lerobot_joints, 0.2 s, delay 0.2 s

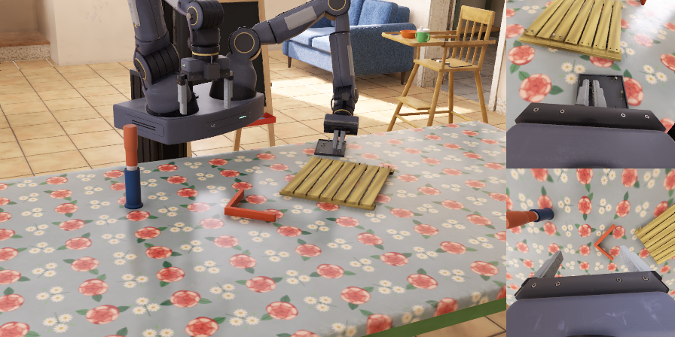R joints 16 15 2 93 -21 69 13, 433 -371 1023, 0 0 -100, 34 94 0, 110. L joints 36 53 4 107 66 39 19, 462 204 778, 37 -73 -57, -89 -46 0, 6. Torso joints 508. Base. Camera 1514 -1470 1446, -60 72 -36, 76 65 2
{"right_j1.pos": 16.1, "right_j2.pos": 14.6, "right_j3.pos": 2.1, "right_j4.pos": 92.7, "right_j5.pos": -21.2, "right_j6.pos": 68.7, "right_j7.pos": 12.7, "right_grip.pos": 100, "left_j1.pos": 36.4, "left_j2.pos": 52.7, "left_j3.pos": 4.0, "left_j4.pos": 106.5, "left_j5.pos": 66.0, "left_j6.pos": 38.6, "left_j7.pos": 19.3, "left_grip.pos": 6, "t1.pos": 508.3, "forward.pos": 0.0, "left.pos": 0.0, "turn_left.pos": 0.0}

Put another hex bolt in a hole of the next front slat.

{"right_j1.pos": 16.1, "right_j2.pos": 14.6, "right_j3.pos": 2.1, "right_j4.pos": 92.7, "right_j5.pos": -21.2, "right_j6.pos": 68.7, "right_j7.pos": 12.7, "right_grip.pos": 100, "left_j1.pos": 35.8, "left_j2.pos": 50.9, "left_j3.pos": 3.9, "left_j4.pos": 107.4, "left_j5.pos": 65.6, "left_j6.pos": 38.9, "left_j7.pos": 20.7, "left_grip.pos": 0, "t1.pos": 508.3, "forward.pos": 0.1, "left.pos": 0.1, "turn_left.pos": 0.0}
